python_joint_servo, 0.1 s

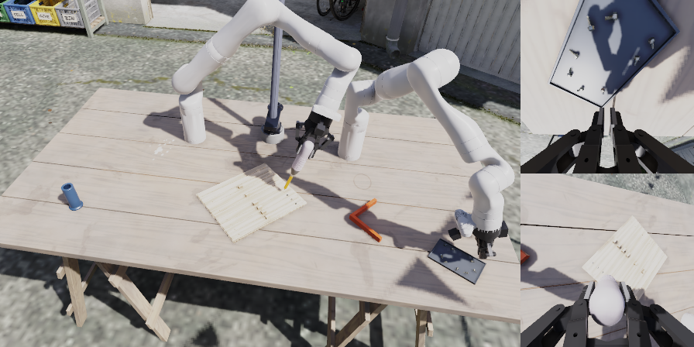R joints 82 46 18 61 13 84 110, 336 154 221, 34 -30 -89, -6 -95 30, 35. L joints -21 51 21 81 -1 41 120, 529 721 54, -2 30 -95, -100 -6 1, 8. Camera 1323 159 1017, -72 -12 -68, -16 99 0
right.servo_j([1.429, 0.800, 0.321, 1.065, 0.220, 1.468, 1.914])
right.gripper.move(0.035)
left.servo_j([-0.363, 0.897, 0.364, 1.414, -0.020, 0.709, 2.102])
left.gripper.move(0.008)

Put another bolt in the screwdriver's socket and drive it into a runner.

right.servo_j([1.429, 0.801, 0.321, 1.060, 0.220, 1.474, 1.915])
right.gripper.move(0.025)
left.servo_j([-0.361, 0.927, 0.380, 1.394, -0.006, 0.680, 2.087])
left.gripper.move(0.009)
